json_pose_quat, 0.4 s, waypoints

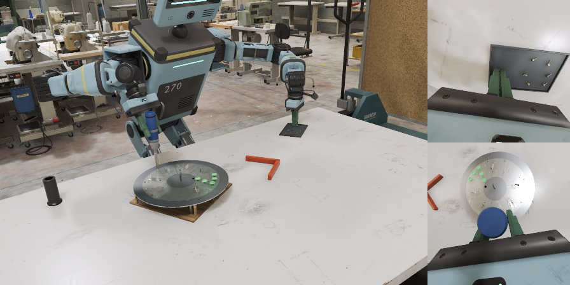R 466 -401 193, 50 0 -87, 0 -100 0, 34. L 497 340 15, 1 0 -100, 28 -96 1, 2. Base. Camera 1489 -1026 645, -69 60 -39, 67 74 -6
{"right": {"position": [0.466, -0.401, 0.193], "rotation": [0.001, -0.966, 0.002, -0.258], "gripper": 0.034}, "left": {"position": [0.497, 0.340, 0.015], "rotation": [0.002, 0.990, 0.144, 0.003], "gripper": 0.002}, "base": [0.000, 0.000, 0.000]}

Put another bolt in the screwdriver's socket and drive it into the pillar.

{"right": {"position": [0.469, -0.401, 0.194], "rotation": [0.000, -0.966, 0.002, -0.259], "gripper": 0.000}, "left": {"position": [0.496, 0.340, 0.015], "gripper": 0.000}}
